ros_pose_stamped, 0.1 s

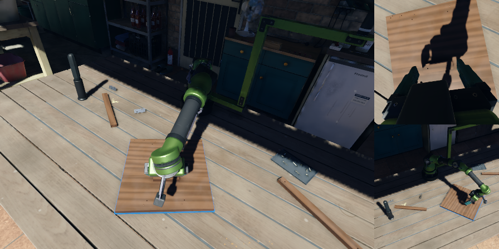R 459 170 60, -41 -33 -85, -62 78 0, 94. Camera 792 431 593, -67 -40 -62, -57 82 8
pose: {position: {x: 0.4589, y: 0.1701, z: 0.0601}, orientation: {x: 0.316, y: -0.908, z: 0.090, w: 0.259}}
gripper: {position: 0.0940}

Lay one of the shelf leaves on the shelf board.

pose: {position: {x: 0.4582, y: 0.1688, z: 0.0662}, orientation: {x: 0.317, y: -0.909, z: 0.089, w: 0.255}}
